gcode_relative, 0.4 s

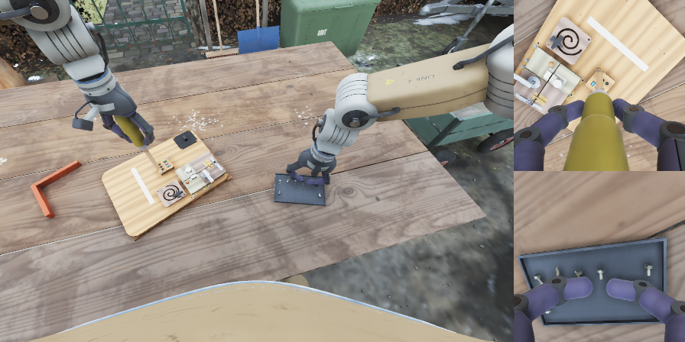R 413 -138 18, 3 11 -99, -28 -95 -12, 12, tips 0 -14 130, 0 14 131. L 441 288 176, 1 0 -100, 19 98 0, 22, tips 0 19 145, 0 -20 146. Base. Head 0 57. Camera 94 1 573, 54 0 -84, 0 -100 0

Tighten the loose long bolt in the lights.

T1 G91 G1 X0.0 Y0.0 Z0.0 A0.0 B0.0 C0.0 S11.1
T2 G91 G1 X-1.6 Y0.2 Z-5.8 A0.0 B0.0 C0.0 S6.3
